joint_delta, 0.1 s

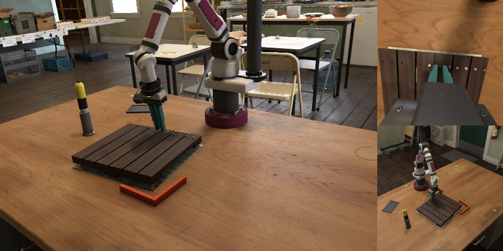R joints 12 31 118 -18 47 152, 300 -77 70, -17 -2 -98, -14 99 0, 12. Camera 1049 673 506, -71 -59 -38, -62 78 -7

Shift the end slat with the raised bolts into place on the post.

R498502500500498501500
